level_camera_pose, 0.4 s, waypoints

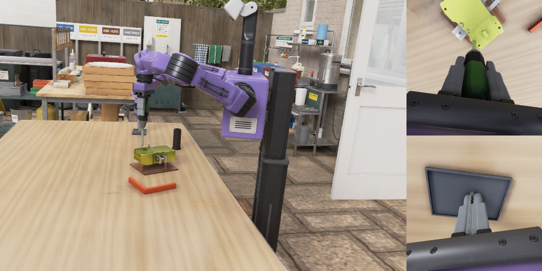R -318 544 2112, 4 100 2, -41 0 91, 2. L -223 322 1544, -1 100 1, -33 0 -95, 32. Base. Camera 1320, 2 25 97, 100 -7 0
R420636778504600502459500591002 L444580636499600501467500405032 B500500500

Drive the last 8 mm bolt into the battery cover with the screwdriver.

R420636778505600502459500591004 L444581636499600500468500405026
